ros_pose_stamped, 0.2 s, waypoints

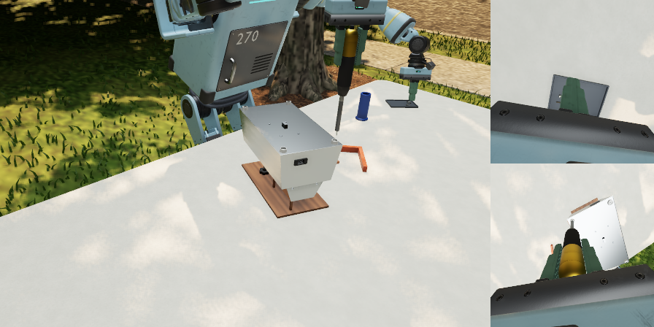R 604 -223 392, -1 0 -100, -59 -81 0, 31. L 403 602 44, 17 -16 -97, -67 -74 1, 0. Base. Camera 1072 -947 620, -63 59 -51, 67 74 1
right_pose: {position: {x: 0.6043, y: -0.2231, z: 0.3924}, orientation: {x: -0.951, y: 0.309, z: 0.003, w: 0.001}}
right_gripper: {position: 0.0310}
left_pose: {position: {x: 0.4029, y: 0.6020, z: 0.0442}, orientation: {x: 0.928, y: -0.355, z: 0.108, w: 0.046}}
left_gripper: {position: 0.0000}
base: {forward: 0.0000, left: 0.0000, turn_left: 0.000}

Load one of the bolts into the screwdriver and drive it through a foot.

right_pose: {position: {x: 0.6035, y: -0.2225, z: 0.3934}, orientation: {x: -0.951, y: 0.309, z: 0.004, w: 0.001}}
right_gripper: {position: 0.0001}
left_pose: {position: {x: 0.4026, y: 0.6020, z: 0.0444}, orientation: {x: 0.927, y: -0.355, z: 0.108, w: 0.046}}
base: {forward: 0.0000, left: 0.0001, turn_left: 0.000}
